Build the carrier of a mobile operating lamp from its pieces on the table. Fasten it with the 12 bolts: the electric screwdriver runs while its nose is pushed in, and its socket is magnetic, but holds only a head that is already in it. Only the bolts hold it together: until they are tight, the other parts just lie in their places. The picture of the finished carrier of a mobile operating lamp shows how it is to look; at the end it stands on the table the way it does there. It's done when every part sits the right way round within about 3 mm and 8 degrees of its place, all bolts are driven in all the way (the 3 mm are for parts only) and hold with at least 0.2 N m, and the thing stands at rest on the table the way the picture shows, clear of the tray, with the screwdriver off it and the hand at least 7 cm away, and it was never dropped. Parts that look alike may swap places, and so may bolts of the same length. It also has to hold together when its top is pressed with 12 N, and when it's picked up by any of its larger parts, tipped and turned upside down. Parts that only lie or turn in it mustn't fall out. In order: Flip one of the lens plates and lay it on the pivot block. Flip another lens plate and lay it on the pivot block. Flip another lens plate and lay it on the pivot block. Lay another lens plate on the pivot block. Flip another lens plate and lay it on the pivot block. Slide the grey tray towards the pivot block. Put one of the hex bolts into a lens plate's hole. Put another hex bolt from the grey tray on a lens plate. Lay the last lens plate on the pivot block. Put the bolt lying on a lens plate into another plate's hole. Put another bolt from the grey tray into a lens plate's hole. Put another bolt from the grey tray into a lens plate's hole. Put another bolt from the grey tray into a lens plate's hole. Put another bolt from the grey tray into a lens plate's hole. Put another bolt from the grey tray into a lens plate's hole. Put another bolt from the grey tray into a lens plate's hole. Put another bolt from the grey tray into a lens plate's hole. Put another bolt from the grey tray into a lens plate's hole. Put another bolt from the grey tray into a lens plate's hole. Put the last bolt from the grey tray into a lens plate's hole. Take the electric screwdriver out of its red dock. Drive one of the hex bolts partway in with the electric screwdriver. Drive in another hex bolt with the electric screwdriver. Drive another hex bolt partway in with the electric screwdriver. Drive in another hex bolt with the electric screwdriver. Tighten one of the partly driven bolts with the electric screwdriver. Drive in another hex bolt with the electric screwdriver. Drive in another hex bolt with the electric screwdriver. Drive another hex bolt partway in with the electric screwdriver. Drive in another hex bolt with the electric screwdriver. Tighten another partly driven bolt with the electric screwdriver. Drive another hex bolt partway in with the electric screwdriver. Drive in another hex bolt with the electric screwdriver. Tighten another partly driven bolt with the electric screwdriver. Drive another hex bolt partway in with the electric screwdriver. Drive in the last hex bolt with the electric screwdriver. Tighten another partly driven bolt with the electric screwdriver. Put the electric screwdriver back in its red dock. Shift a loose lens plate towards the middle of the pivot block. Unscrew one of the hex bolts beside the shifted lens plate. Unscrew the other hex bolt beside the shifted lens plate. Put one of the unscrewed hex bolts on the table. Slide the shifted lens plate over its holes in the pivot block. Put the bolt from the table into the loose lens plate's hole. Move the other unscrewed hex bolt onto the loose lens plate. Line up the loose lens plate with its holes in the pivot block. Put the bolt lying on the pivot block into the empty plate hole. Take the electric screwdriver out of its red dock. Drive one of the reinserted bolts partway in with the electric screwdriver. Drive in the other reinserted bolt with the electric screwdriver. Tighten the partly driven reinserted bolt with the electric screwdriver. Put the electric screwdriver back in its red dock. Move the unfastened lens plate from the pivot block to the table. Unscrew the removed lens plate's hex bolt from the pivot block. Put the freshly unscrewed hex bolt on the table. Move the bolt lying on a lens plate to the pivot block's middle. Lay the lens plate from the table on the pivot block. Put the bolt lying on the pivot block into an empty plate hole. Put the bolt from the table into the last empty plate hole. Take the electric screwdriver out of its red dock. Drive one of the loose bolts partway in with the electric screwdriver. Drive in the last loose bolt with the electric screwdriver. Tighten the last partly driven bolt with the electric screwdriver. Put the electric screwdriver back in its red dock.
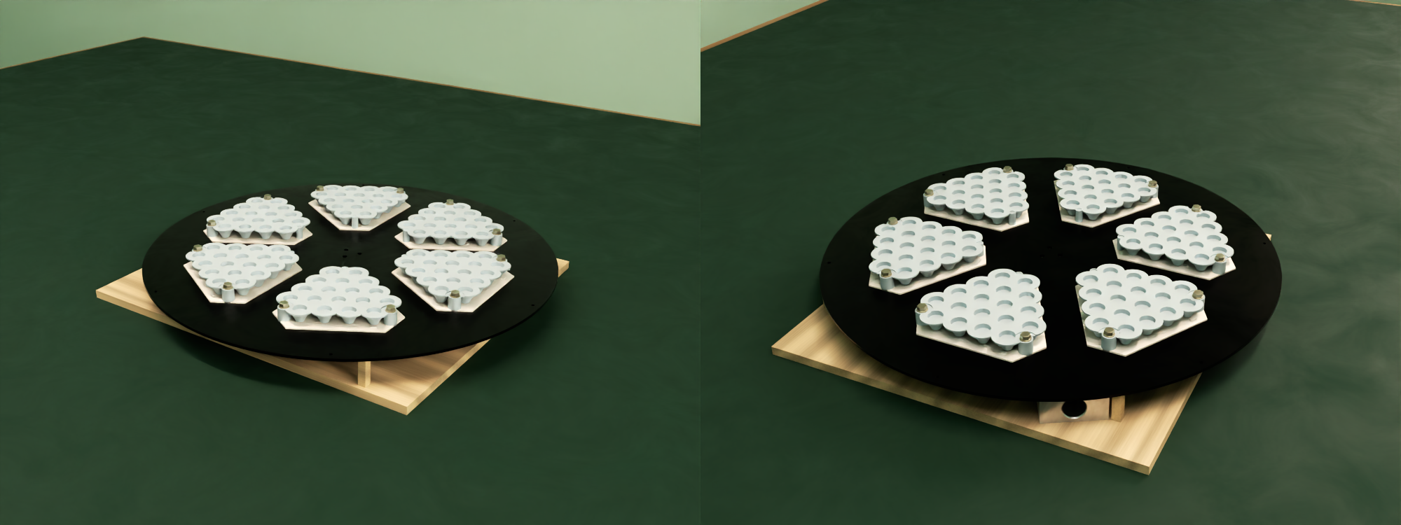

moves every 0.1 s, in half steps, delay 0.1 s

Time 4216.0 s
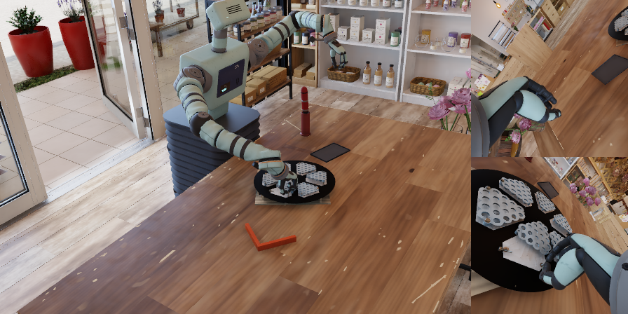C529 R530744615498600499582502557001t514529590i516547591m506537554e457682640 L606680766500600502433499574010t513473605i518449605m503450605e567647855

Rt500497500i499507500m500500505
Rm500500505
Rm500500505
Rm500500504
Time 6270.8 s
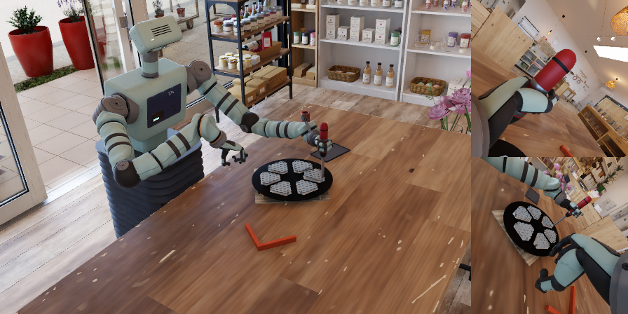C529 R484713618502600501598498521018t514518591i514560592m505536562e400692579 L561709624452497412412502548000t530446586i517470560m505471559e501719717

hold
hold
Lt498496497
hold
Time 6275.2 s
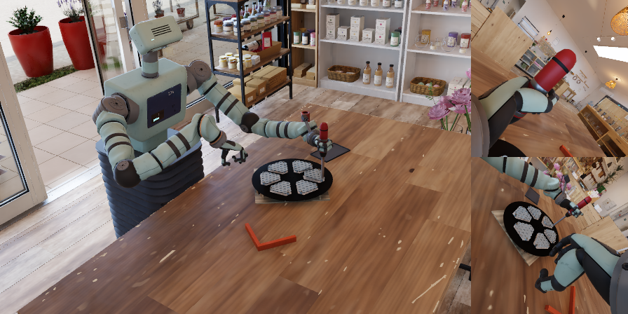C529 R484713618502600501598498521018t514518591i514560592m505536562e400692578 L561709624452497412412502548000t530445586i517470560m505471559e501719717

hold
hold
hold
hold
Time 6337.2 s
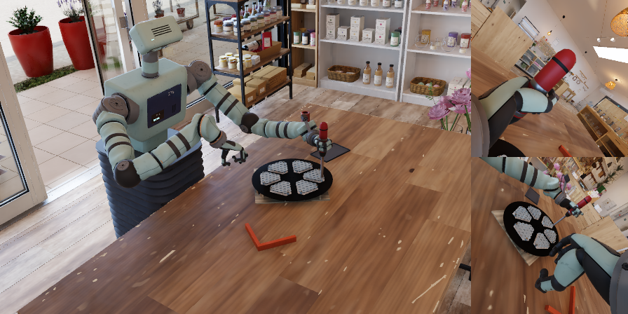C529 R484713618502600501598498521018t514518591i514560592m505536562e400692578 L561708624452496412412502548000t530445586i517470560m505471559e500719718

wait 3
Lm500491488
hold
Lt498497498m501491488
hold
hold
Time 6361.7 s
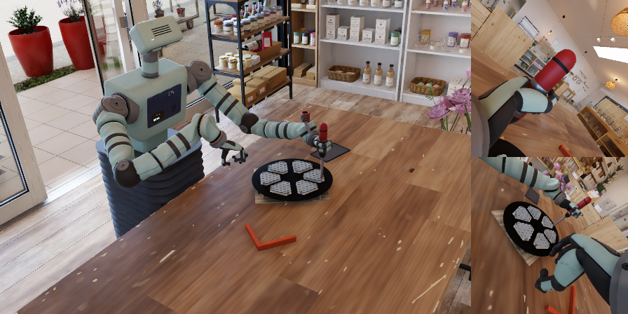C529 R484713618502600501598498521018t514518591i514560592m505536562e400692578 L560709624452497412412502548000t530445586i516470560m505471559e500719717

hold
Lt499496498
hold
hold
hold
hold
hold
hold
hold
Lt498496497
hold
hold
hold
hold
hold
Lt499497498
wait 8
Lt498498499
hold
hold
hold
Li502492487
hold
hold
hold
hold
hold
hold
Lt498497499
hold
hold
Lm499491489
hold
hold
Lt499496498
hold
Lm500491489
Lt498496497
Lm501491488
hold
hold
hold
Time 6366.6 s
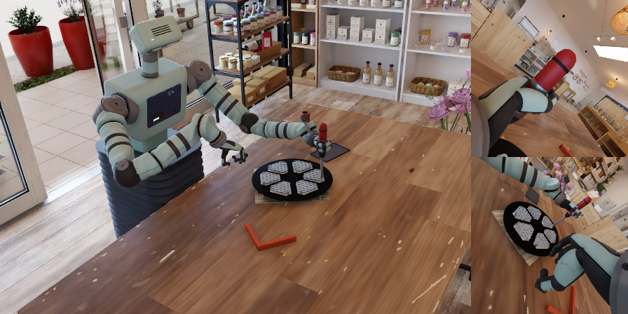C529 R484713618502600501598498521018t514518591i514560592m505536562e400692579 L560709624452497412412502548000t530445585i516470560m505471559e500719717

Li501492486
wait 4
L499500504t499497499
L499502504499500501500
L500504503
L501506501497500503500
hold
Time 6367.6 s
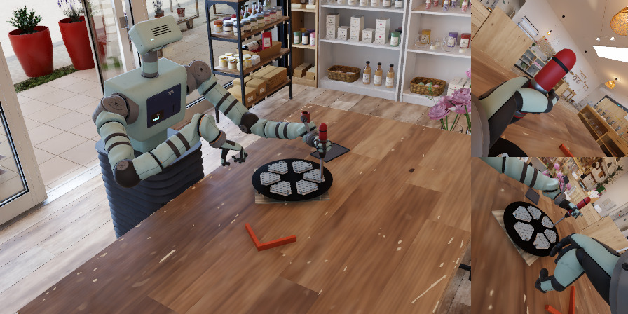C529 R484713618502600501598498521018t514518591i514560592m505536562e400692579 L560710624452496413412502548000t530445586i516470560m505471559e500719717

L497504500
hold
L499504501
L499504501
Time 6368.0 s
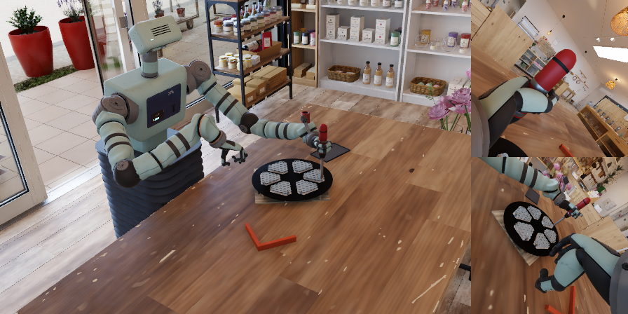C529 R484713618502600501598498521018t514518591i514560592m505536562e400692579 L560710624452497413412502548000t530445586i516470560m505471559e500719717

L497504503m499491488
Lt498496497
hold
hold
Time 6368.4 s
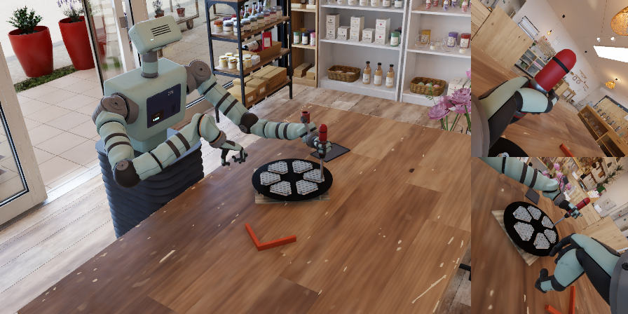C529 R484713618502600501598498521018t514518591i514560592m505536562e400692579 L560710624452497412412502548000t530445585i516470560m504471559e500719717

hold
hold
L500502503
Lm501491489
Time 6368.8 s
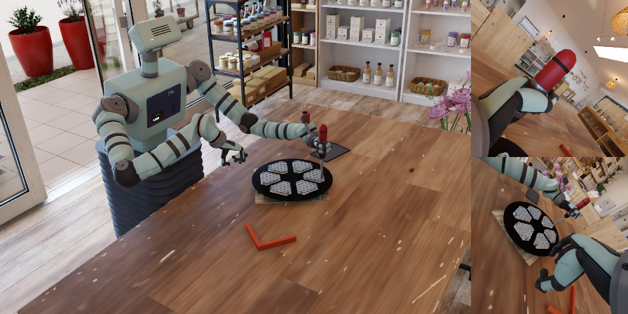C529 R484713618502600501598498521018t514518591i514560592m505536562e400692579 L560710624452497412412502548000t530445585i516470560m504471559e500719717

L499504501
Lt498497499
Li502492487
hold
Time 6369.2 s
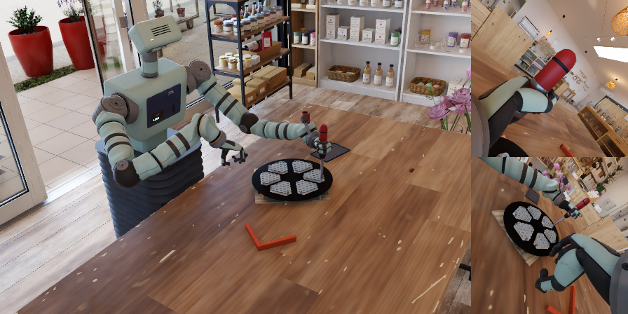C529 R484713618502600501598498521018t514518591i514560592m505536562e400692579 L560710624452497412412502548000t530445586i516470560m505471559e500719717

hold
hold
L496504501
hold
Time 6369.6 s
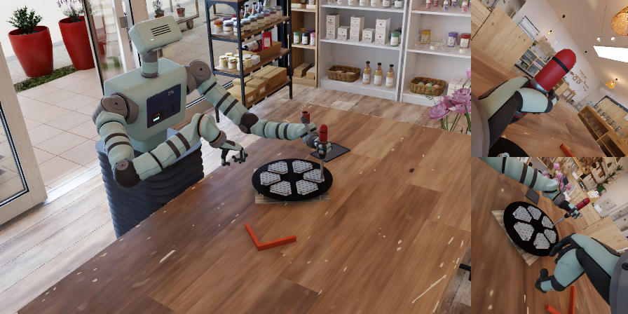C529 R484713618502600501598498521018t514518591i514560592m505536562e400692579 L560710624452497412412502548000t530445586i517470560m505471559e500719717

Lm499491488
hold
hold
L499504501
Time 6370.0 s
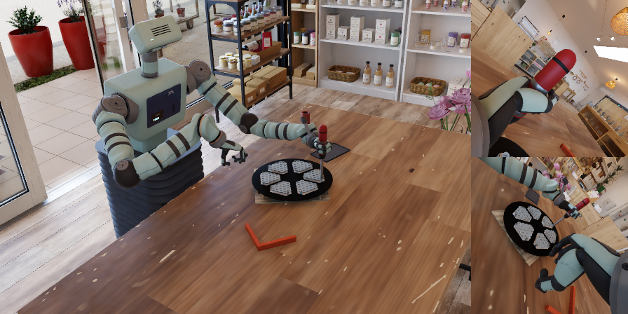C529 R484713618502600501598498521018t514518591i514560592m505536562e400692579 L560711624452497412412502548000t530445586i517470560m504471559e500719717

hold
hold
L499504504
Lt498497497m500491488
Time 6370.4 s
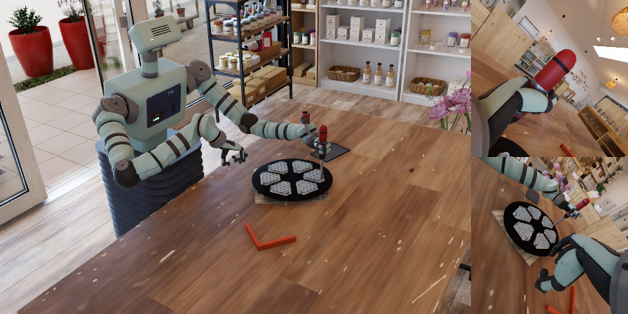C529 R484713618502600501598498521018t514518591i514560592m505536562e400692579 L560711624452497412412502548000t530445586i517470560m504471559e500719717

hold
L499502501
L499500501499500501500
L499496501t499497499i501492486
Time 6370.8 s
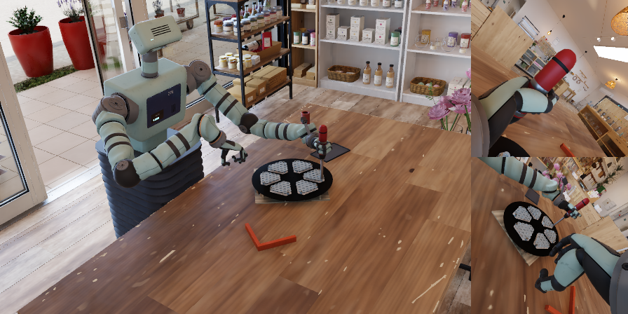C529 R484713618502600501598498521018t514518591i514560592m505536562e400692579 L560711624452497412412502548000t530445584i517470560m504471559e500719717

L500492503499500501500m501491488
L500488503
L500486503500500500500
L499482501
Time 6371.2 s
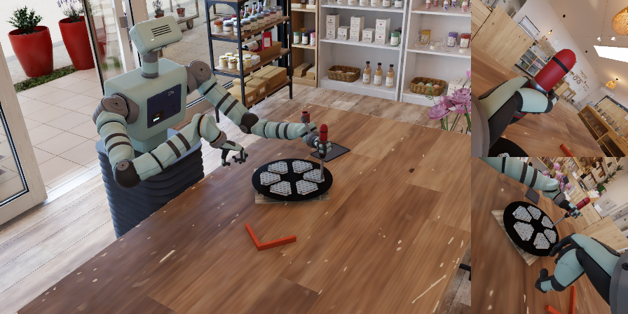C529 R484713618502600501598498521018t514518591i514560592m505536562e400692578 L561710624452497412412501548000t530445585i516470560m505471559e500719717

L496482501
L494484503
L497486503m500491488
hold
